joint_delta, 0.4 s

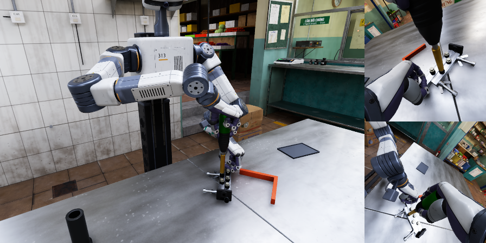R joints 75 34 -74 89 -78 66 151, 545 -42 188, -10 6 -99, 17 98 4, 23, tips 17 30 124, 25 65 125, 6 71 126, -10 43 56, -22 41 50. L joints 31 18 -58 104 2 -83 84, 526 13 10, 10 -26 -96, -95 -31 -2, 0, tips 18 -44 101, 20 -51 104, 7 -45 62, -10 -43 56, -21 -41 51. Torso joints 666. Camera 1041 -486 474, -81 48 -35, 51 86 -2

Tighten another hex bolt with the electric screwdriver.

R499494500488502502493485t503527490i498491497m500483494l500500500 L494499496481501512501501t500498502i500504501m500500501r500500500l500500500 T499
